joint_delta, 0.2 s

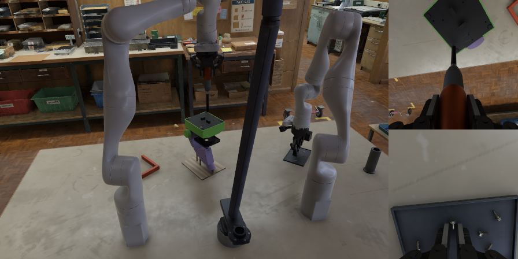R joints -25 36 -13 122 20 23 38, 408 -427 28, 0 0 -100, 67 -75 0, 8. L joints 17 22 -49 64 31 88 131, 452 -1 444, 31 -7 -95, 18 98 -1, 34. Camera -644 199 813, 86 -11 -50, -14 -99 -3

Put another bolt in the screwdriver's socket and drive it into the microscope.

R502503501499501498498501 L499498499503499499500466
